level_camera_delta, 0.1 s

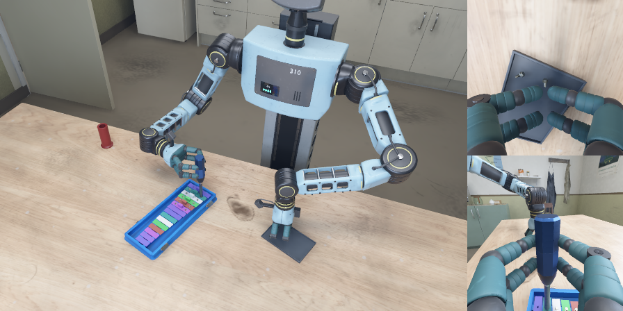R -88 832 863, 82 3 -56, -56 0 -83, 20, tips 19 -17 128, 19 19 130, -19 20 130, -19 -17 129. L 186 978 724, 7 100 -2, 29 0 96, 4, tips 19 10 109, 19 -10 109, -19 -10 109, -19 10 109. Base. Camera 987, 2 67 74, 100 -3 0

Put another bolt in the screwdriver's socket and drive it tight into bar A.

R500504500501500500485t500522490i500463477m500463478r500534480 L500500500500500500501t500500500i500500500m500500500r500500500 B500500500
